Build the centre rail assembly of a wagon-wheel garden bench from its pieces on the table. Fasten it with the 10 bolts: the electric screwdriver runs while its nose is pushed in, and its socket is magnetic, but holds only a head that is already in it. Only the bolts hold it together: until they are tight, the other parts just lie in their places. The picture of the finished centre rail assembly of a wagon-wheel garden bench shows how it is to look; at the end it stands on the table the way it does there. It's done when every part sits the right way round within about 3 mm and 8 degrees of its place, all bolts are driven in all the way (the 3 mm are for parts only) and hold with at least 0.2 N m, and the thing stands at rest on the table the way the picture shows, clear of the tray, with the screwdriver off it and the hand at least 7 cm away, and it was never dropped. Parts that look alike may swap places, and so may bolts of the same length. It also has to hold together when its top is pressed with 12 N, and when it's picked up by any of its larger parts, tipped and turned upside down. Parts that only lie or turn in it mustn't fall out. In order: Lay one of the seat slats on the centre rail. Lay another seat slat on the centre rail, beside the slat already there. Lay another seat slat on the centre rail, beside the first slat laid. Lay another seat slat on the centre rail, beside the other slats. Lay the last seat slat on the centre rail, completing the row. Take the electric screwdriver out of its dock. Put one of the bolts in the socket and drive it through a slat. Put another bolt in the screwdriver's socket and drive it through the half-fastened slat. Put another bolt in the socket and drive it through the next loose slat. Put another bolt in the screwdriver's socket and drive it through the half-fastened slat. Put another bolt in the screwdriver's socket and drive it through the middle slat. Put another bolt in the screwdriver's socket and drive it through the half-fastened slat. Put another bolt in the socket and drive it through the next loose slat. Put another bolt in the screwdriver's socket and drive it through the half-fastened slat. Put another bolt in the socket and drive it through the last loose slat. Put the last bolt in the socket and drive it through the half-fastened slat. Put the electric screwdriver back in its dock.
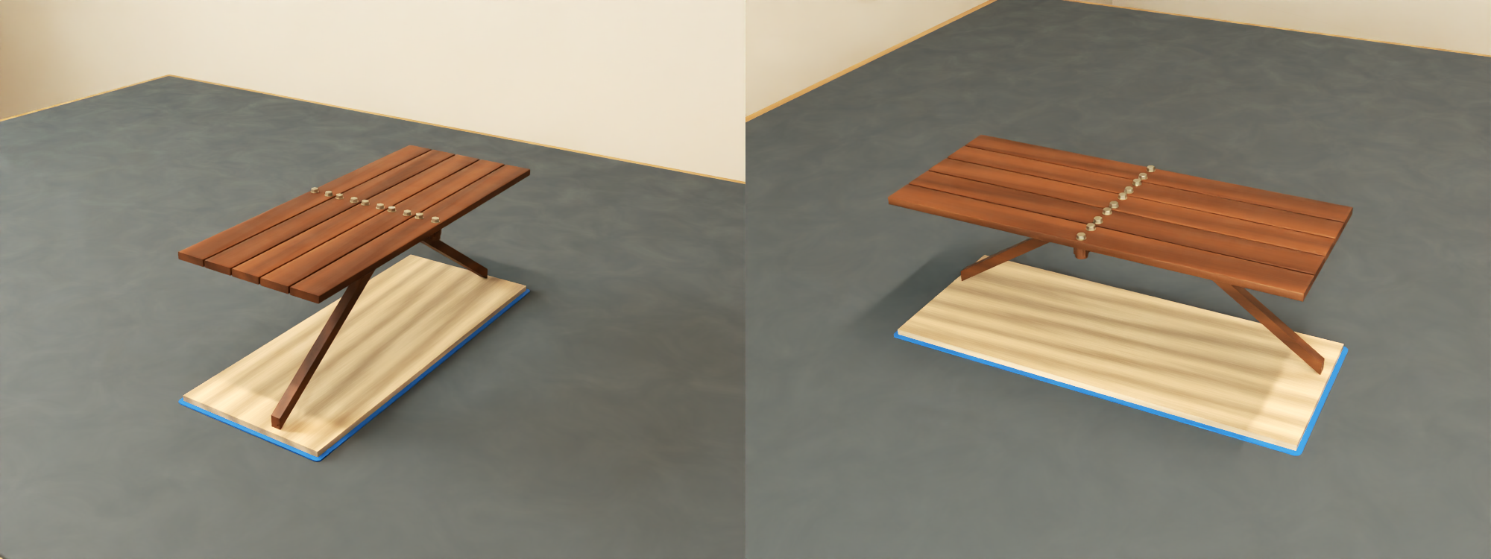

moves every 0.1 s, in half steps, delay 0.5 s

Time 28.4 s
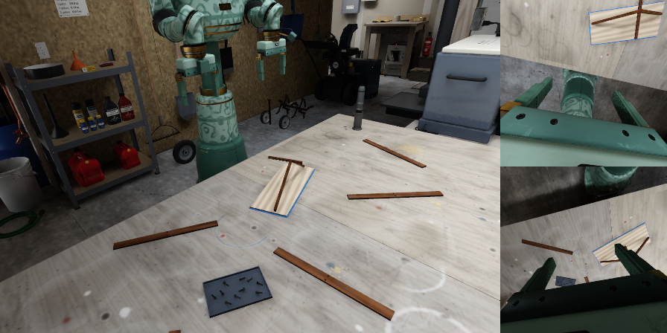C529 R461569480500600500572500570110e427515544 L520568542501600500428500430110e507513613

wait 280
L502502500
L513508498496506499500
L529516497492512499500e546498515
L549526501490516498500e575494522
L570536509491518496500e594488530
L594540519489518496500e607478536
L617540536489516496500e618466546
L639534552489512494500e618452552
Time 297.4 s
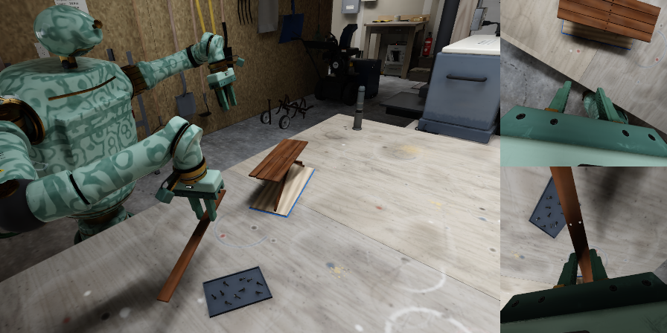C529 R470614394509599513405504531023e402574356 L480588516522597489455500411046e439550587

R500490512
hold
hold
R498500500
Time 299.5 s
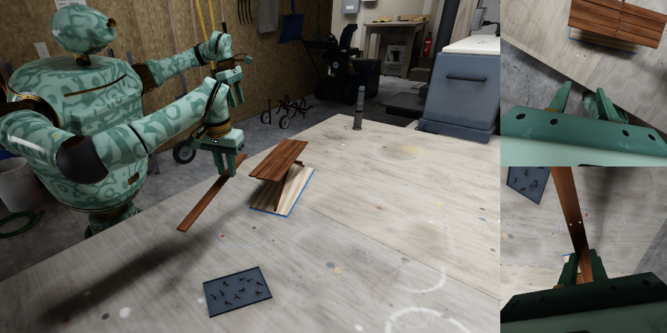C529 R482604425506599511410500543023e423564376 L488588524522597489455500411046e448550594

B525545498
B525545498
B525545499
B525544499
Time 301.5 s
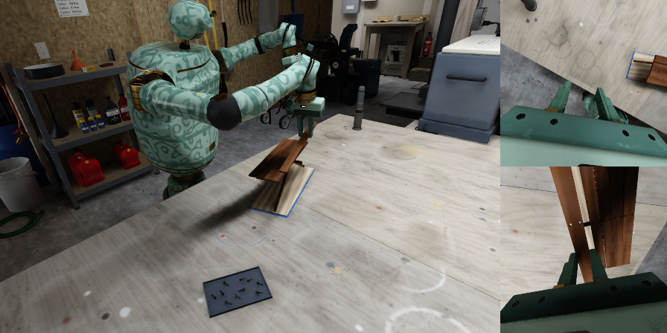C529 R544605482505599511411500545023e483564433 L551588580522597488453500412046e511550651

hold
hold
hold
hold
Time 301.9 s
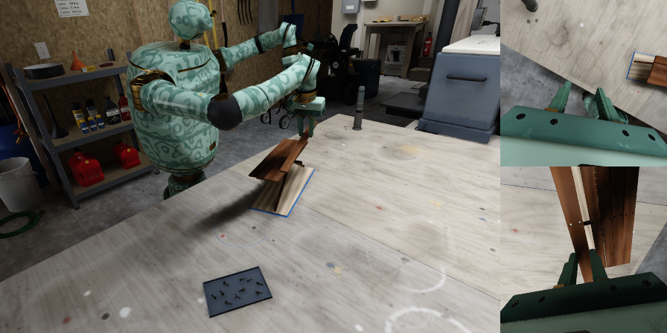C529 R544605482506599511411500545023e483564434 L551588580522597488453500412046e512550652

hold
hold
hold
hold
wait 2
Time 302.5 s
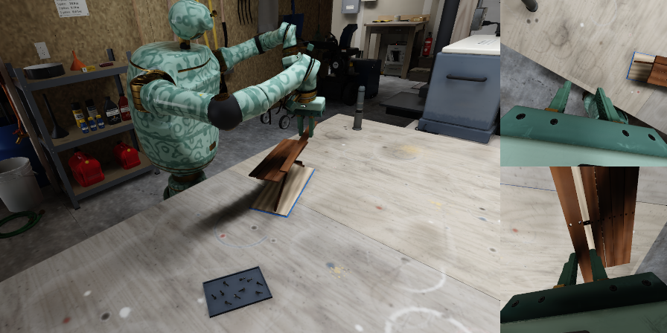C529 R544605482506599511411500545023e483564434 L551588580522597488453500412046e512550652

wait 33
R500504502
R501516508
R502528513
R503538517
R503542519
R505538517
R504526513
R501512506500498498500
R500502502
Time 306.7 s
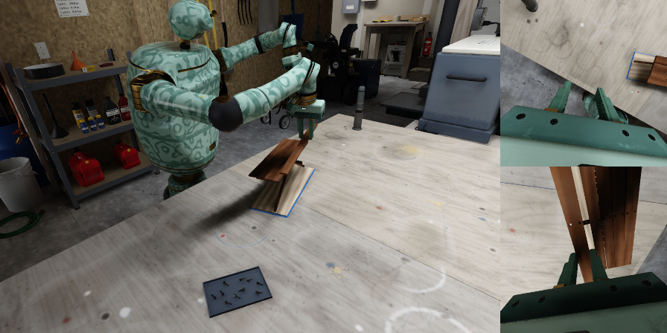C529 R544608483505599511411500545023e484566434 L551588580522597488453500412046e512550652

R500498500500500500500
hold
hold
hold
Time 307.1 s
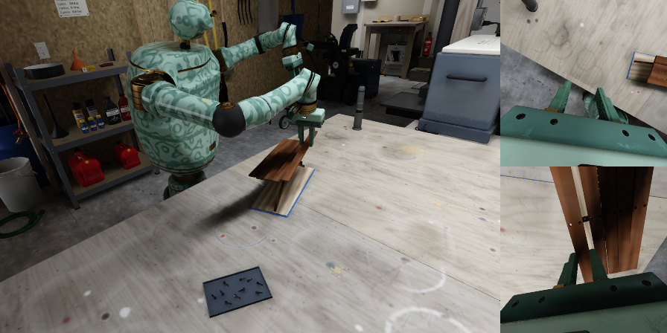C529 R545616487505599511411500545023e485571437 L551588580522597488453500412046e512550652

hold
hold
hold
hold
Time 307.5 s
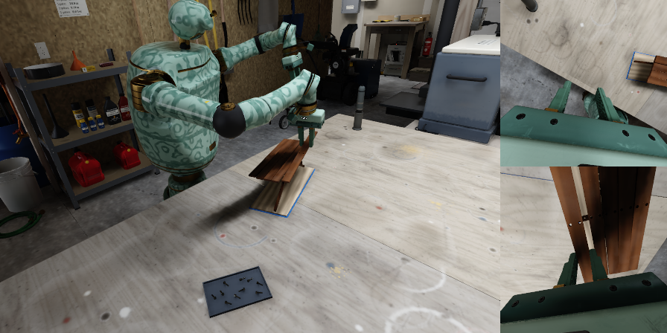C529 R545616487506599511410500544023e485571437 L551588580522597488453500412046e512550652

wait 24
R496504501
R493512507
R490518508
R493518507
R498516502
R498518500
R498514502
R498506502
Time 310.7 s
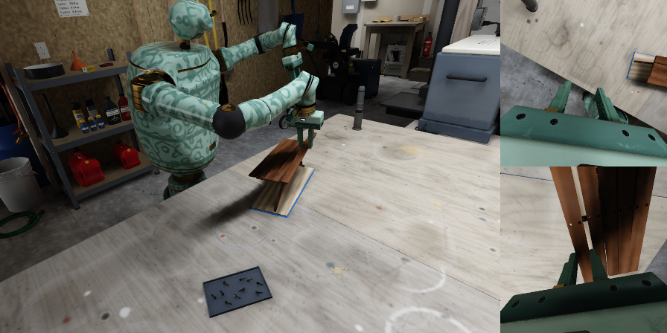C529 R544618488506599511410500544023e485572437 L551588580522597488453500412046e512550652

R498500500
hold
hold
hold
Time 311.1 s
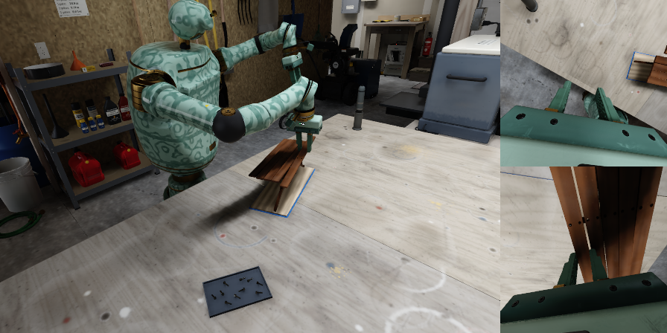C529 R544622488506599511410500544023e484575437 L551588580522597488453500412046e512550652

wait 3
R498500500
R498502500
R498504500
R500504500
R500498500
hold
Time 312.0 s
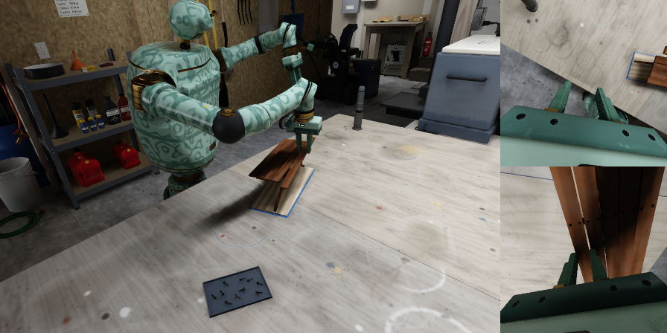C529 R544623488506599511410500544023e484575437 L551588580522597488453500412046e512550652

R498498500
hold
hold
hold
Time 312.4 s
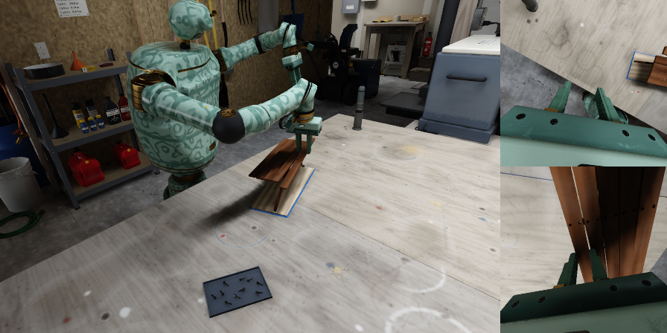C529 R544623488505599510410500544023e484576437 L551588580522597488453500412046e512550652

hold
hold
hold
hold
hold
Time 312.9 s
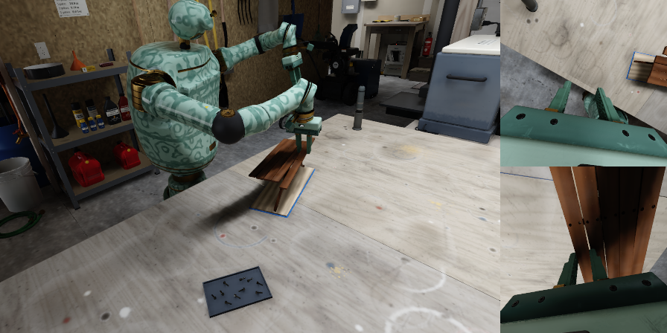C529 R543623488506599511410500544023e484576437 L551588580522597488453500412046e512550652

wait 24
R500498502
hold
R500498502
hold
hold
hold
hold
hold
hold
hold
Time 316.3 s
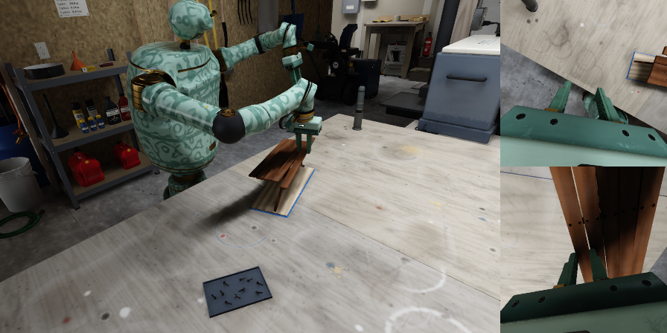C529 R544623488506599511410500544023e484576437 L551588580522597488453500412046e512550652

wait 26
R498500500500500500515
R498500500500500500510
hold
hold
hold
hold
hold
hold
hold
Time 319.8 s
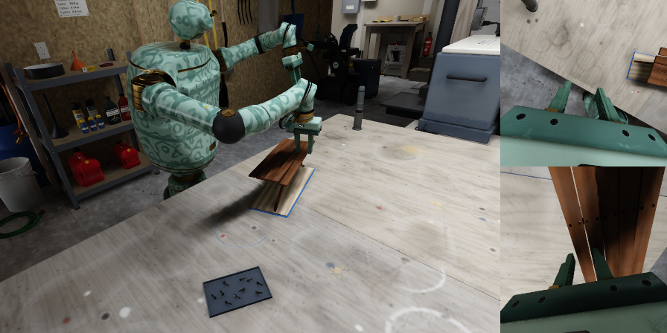C529 R543623488506599511410500544033e484576437 L551588580522597488453500412046e512550652

hold
hold
hold
hold
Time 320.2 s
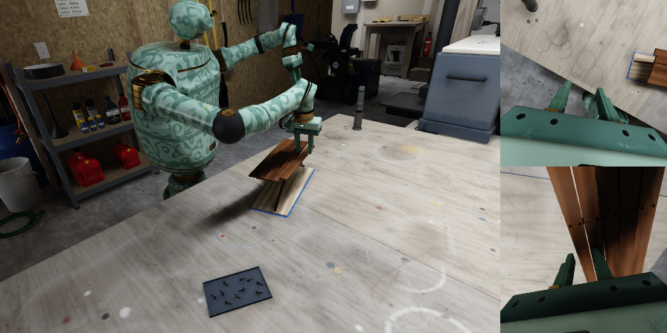C529 R543623488506599511410500544033e484576437 L551588580522597488453500412046e512550652

hold
hold
hold
hold
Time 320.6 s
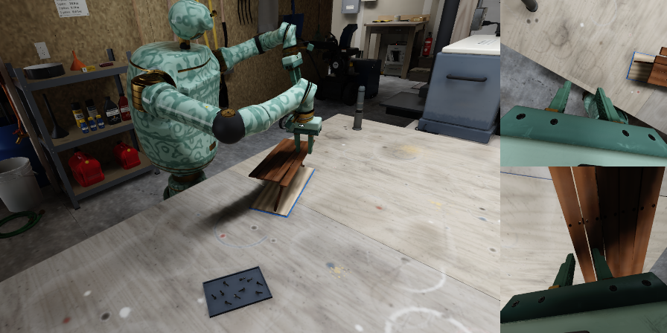C529 R543623488506599511410500544033e484576437 L551588580522597488453500412046e512550652

hold
hold
hold
hold
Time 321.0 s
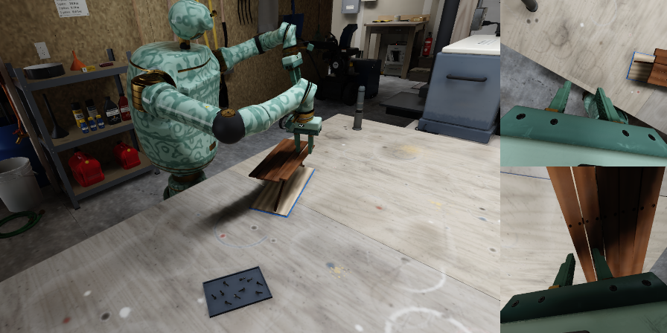C529 R543623488506599511410500544033e484576437 L551588580522597488453500412046e512550652

hold
hold
hold
hold
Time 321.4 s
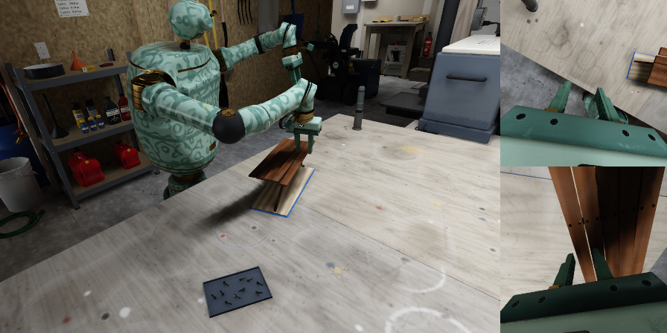C529 R543623488506599511410500544033e484576437 L551588580522597488453500412046e512550652

hold
hold
hold
hold
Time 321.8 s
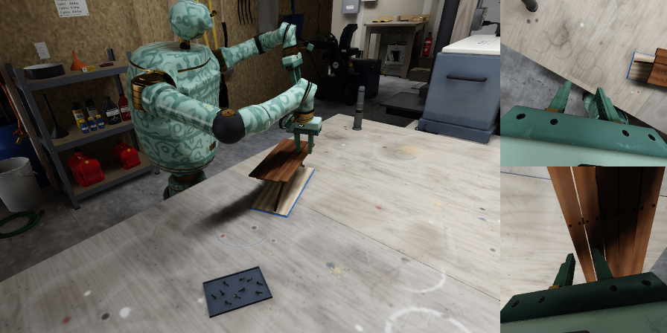C529 R543623488506599511410500544033e484576437 L551588580522597488453500412046e512550652

hold
hold
hold
hold
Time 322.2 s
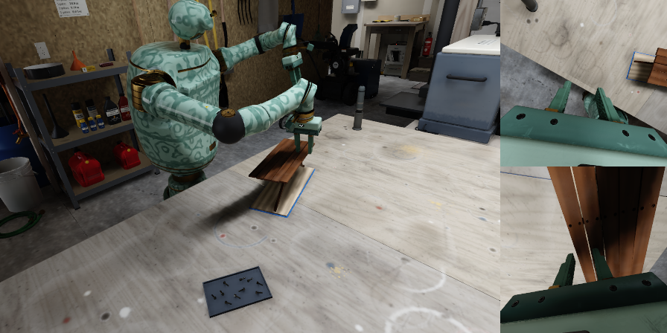C529 R543623488506599511410500544033e484576437 L551588580522597488453500412046e512550652

hold
hold
hold
hold
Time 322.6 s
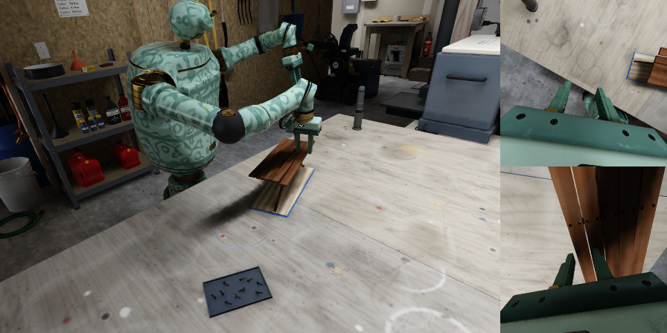C529 R543623488506599511410500544033e484576437 L551588580522597488453500412046e512550652

hold
hold
hold
hold
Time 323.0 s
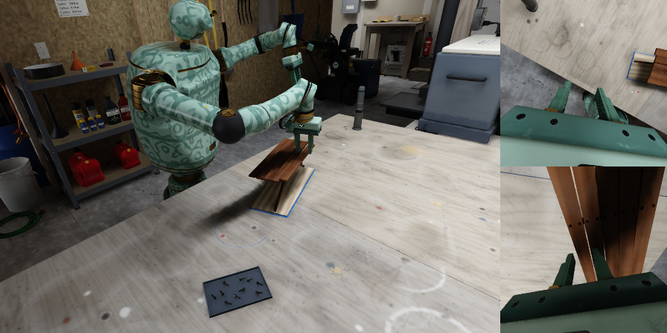C529 R543623488506599511410500544033e484576437 L551588580522597488453500412046e512550652

hold
hold
hold
hold
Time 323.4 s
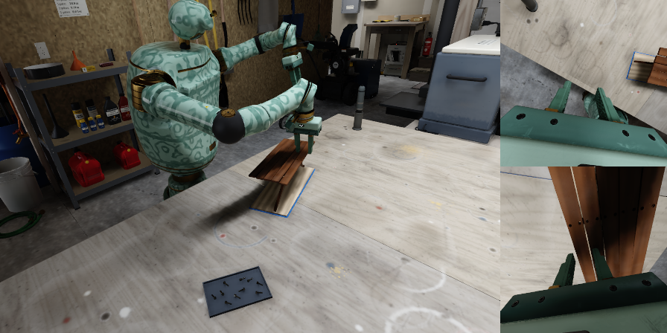C529 R543623488506599511410500544033e484576437 L551588580522597488453500412046e512550652

hold
hold
hold
hold
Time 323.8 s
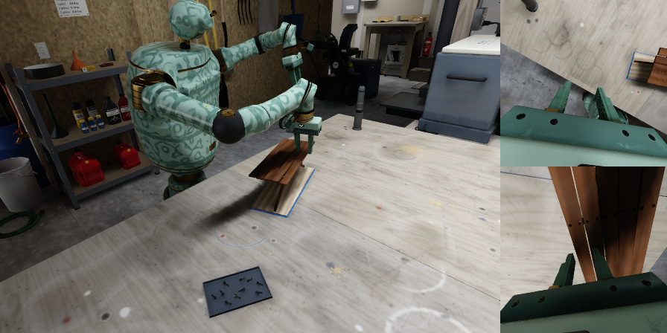C529 R543623488506599511410500544033e484576437 L551588580522597488453500412046e512550652

hold
hold
hold
hold
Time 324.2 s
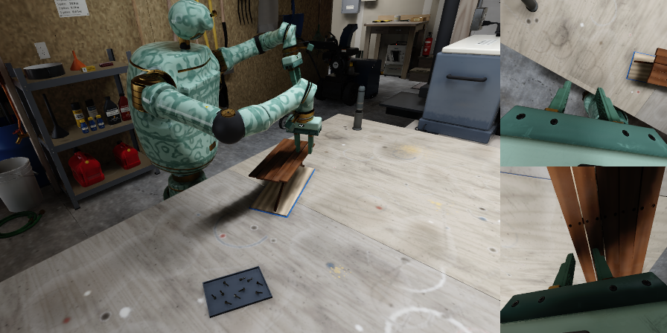C529 R543623488506599511410500544033e484576437 L551588580522597488453500412046e512550652

hold
hold
hold
hold
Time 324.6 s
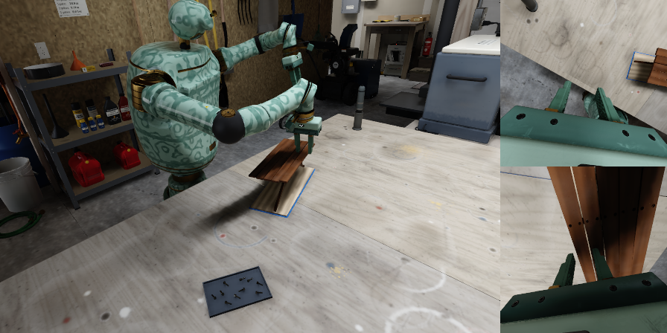C529 R543623488506599511410500544033e484576437 L551588580522597488453500412046e512550652

hold
hold
hold
hold
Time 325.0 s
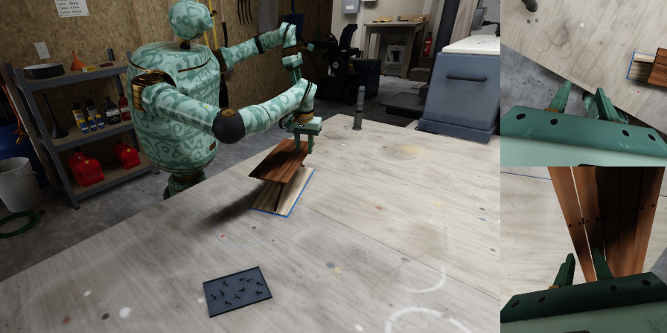C529 R543623488506599511410500544033e484576437 L551588580522597488453500412046e512550652

hold
hold
hold
hold
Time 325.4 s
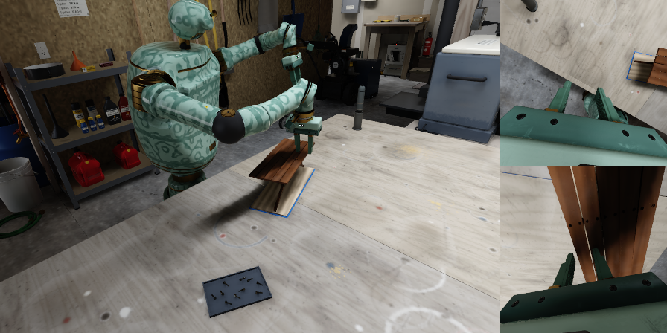C529 R543623488506599511410500544033e484576437 L551588580522597488453500412046e512550652

hold
hold
hold
hold
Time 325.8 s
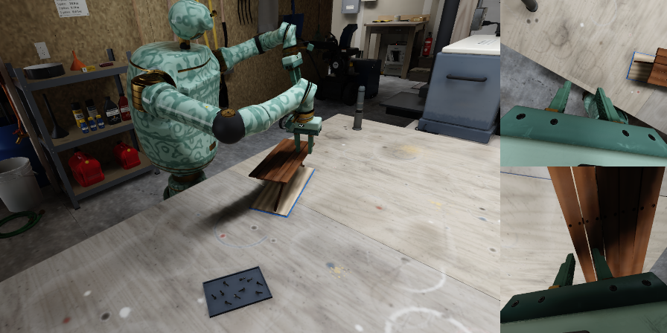C529 R543623488506599511410500544033e484576437 L551588580522597488453500412046e512550652

hold
hold
hold
hold
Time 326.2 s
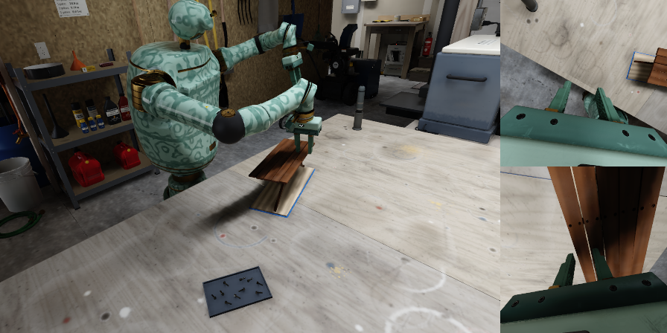C529 R543623488506599511410500544033e484576437 L551588580522597488453500412046e512550652

hold
hold
hold
hold
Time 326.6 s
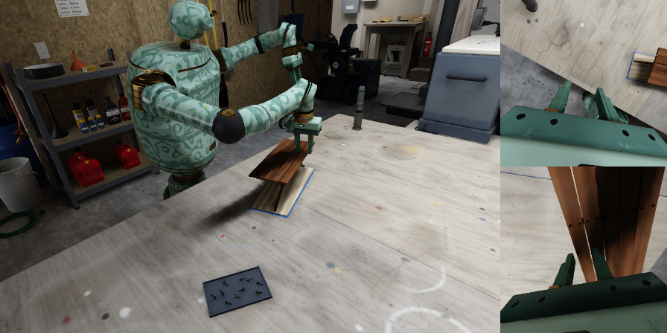C529 R543623488506599511410500544033e484576437 L551588580522597488453500412046e512550652

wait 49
R500496500500500500505
R500482500 L506500501500502500500
R498466498 L514500501498504498500
R497452495500504500500 L526500501496506497500
R491446492500508500500 L536500503497508495500
R480450476500518498500 L548502503497510495500
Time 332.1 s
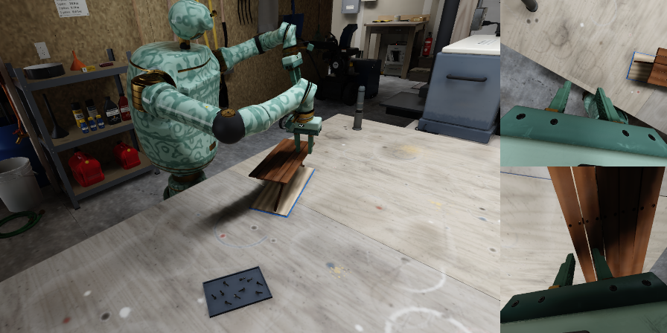C529 R543623488506599511410500544033e484576437 L551588580522597488453500412046e512550652

R465456457498530498505 L554502504495512493500
R455460437498544498500 L558500505495514493500
R446460427499552496497 L560498507496514491511
R441460422501556496500 L562496505496512491500
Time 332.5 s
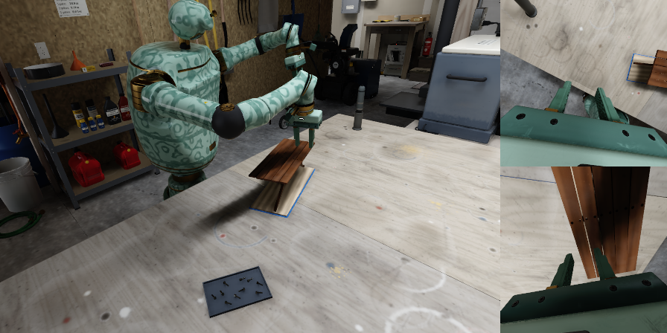C529 R543615488506599511411500546038e484572436 L555588581522596486450499413046e512551651

R439462422501556496503 L562496505495512493519
R439462422501556496500 L562498507495512493500
R439462422503556496500 L563500510495512493500
R435460421505556495500 L561500509497512493500
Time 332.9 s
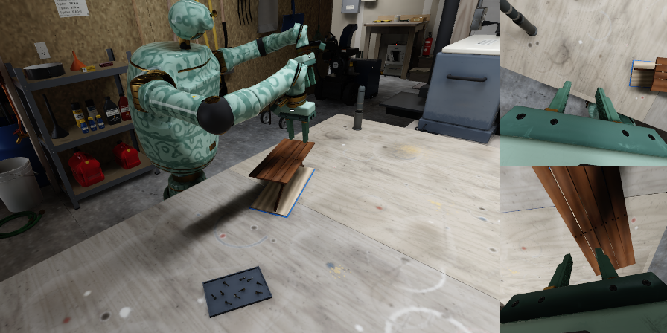C529 R536606477511599508426503567043e478564427 L567588581525595481442499418046e514553650

R434462417505556495500 L559498509497510493500
R436464419505554495500 L550498505497508493500
R442466430505550495504 L540498503497506495500
R457474447503540496500 L530498503499504496500
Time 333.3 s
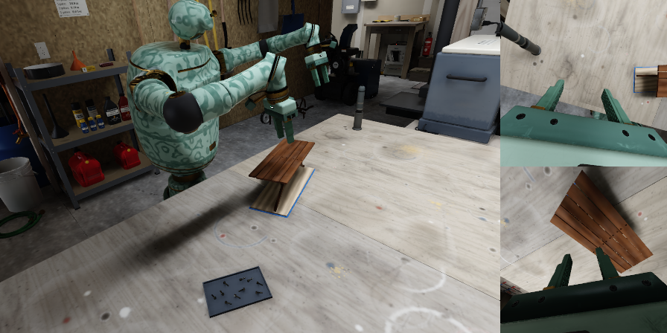C529 R523598461518598503459505591044e462556414 L580588583527593475435499424070e517555647

R472482464502526498497 L518500503
R485492481502512500500 L509500504
R493496493500504500500
hold
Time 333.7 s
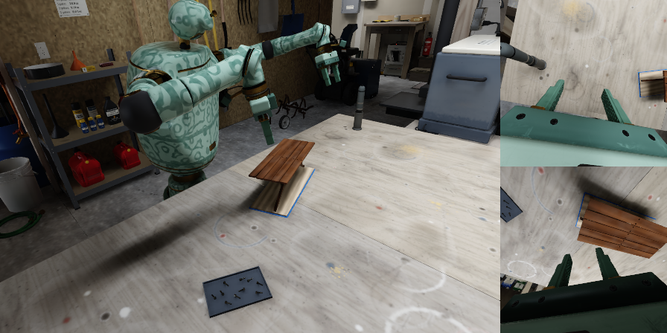C529 R510590444523597499497502600044e441552405 L592588584528592471429499429070e521556642

L498500500
hold
hold
hold
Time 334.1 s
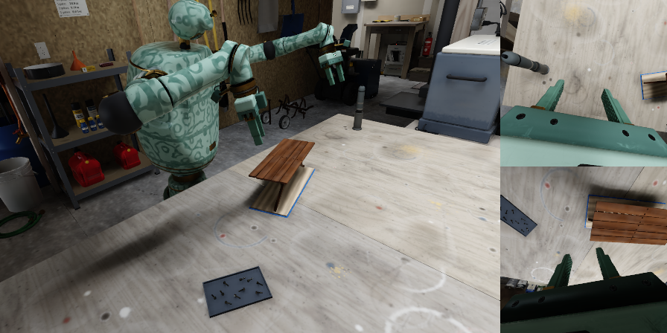C529 R505587438524597497514500599046e431551403 L596588585529591470429500430070e522557640

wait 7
B502504500
B506513500
B511523500
B516532501
B519540501
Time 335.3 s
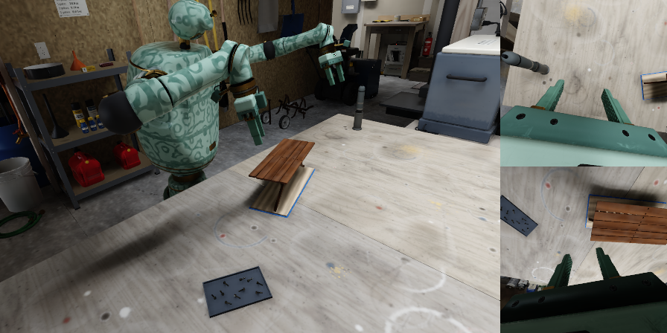C529 R505587438524597496514501599046e431551403 L596589585529591471429500430070e522557640

R502500502 B521544501
B522546501
B521544501
B519540501
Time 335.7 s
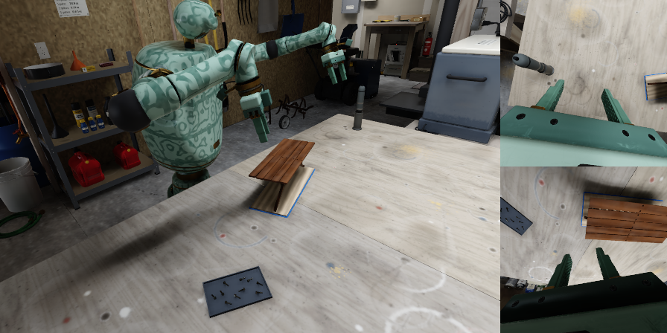C529 R510587443525597496514500599046e435551408 L601588590529591471429500430070e526557644

B516534501
L496496497 B512525501
B507515500
hold
